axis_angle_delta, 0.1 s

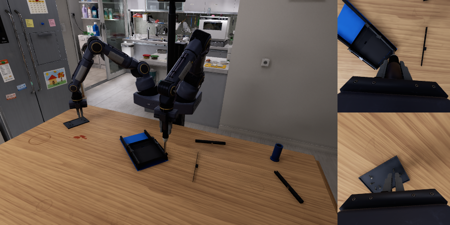R 373 -526 39, 0 0 -100, -67 75 0, 8. L 521 191 188, 1 -1 -100, 1 100 -1, 32. Base. Camera 1301 503 723, -83 -32 -46, -37 93 3

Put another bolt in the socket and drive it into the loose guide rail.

right position: 0.0 0.0 0.0; gripper: 0.9
left position: -0.1 0.0 -0.4; rotation: 0.15 0.99 0.02 0.7; gripper: 0.0
base: 0.0 0.0 0.0
